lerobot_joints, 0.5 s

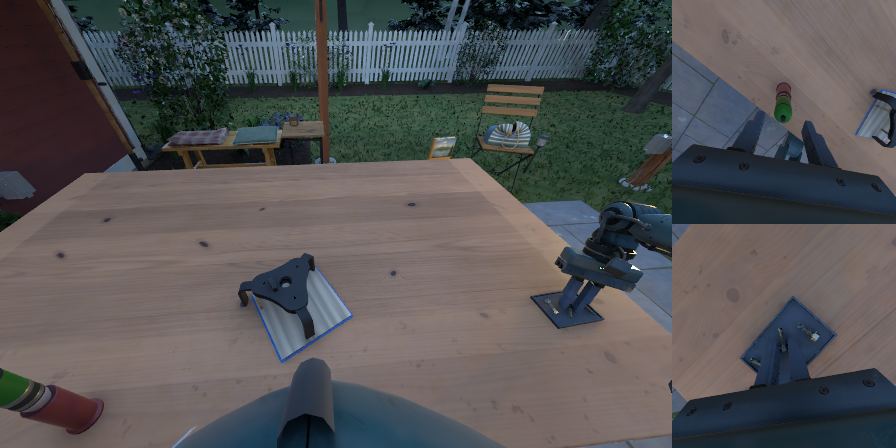R joints 71 76 -91 66 -79 89 20, 352 -557 18, -30 18 -94, 52 85 0, 14. L joints 115 103 -87 133 -75 114 -119, 242 406 239, 0 0 -100, 48 -88 0, 52. Torso joints 328. Base. Head -5 41. Camera 113 -7 504, 75 -6 -66, -8 -100 0
{"right_j1.pos": 70.9, "right_j2.pos": 76.1, "right_j3.pos": -90.7, "right_j4.pos": 66.3, "right_j5.pos": -79.2, "right_j6.pos": 89.3, "right_j7.pos": 19.9, "right_grip.pos": 12, "left_j1.pos": 114.8, "left_j2.pos": 103.3, "left_j3.pos": -87.1, "left_j4.pos": 133.0, "left_j5.pos": -74.9, "left_j6.pos": 113.6, "left_j7.pos": -118.5, "left_grip.pos": 48, "t1.pos": 328.0, "forward.pos": 0.0, "left.pos": 0.0, "turn_left.pos": 0.0, "pan.pos": -4.8, "tilt.pos": 41.1}

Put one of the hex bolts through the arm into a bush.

{"right_j1.pos": 73.1, "right_j2.pos": 78.1, "right_j3.pos": -89.1, "right_j4.pos": 70.3, "right_j5.pos": -79.3, "right_j6.pos": 92.1, "right_j7.pos": 20.0, "right_grip.pos": 0, "left_j1.pos": 114.8, "left_j2.pos": 103.3, "left_j3.pos": -87.1, "left_j4.pos": 133.0, "left_j5.pos": -74.9, "left_j6.pos": 113.6, "left_j7.pos": -118.6, "left_grip.pos": 48, "t1.pos": 328.0, "forward.pos": 0.0, "left.pos": 0.1, "turn_left.pos": 0.0, "pan.pos": -4.8, "tilt.pos": 41.0}
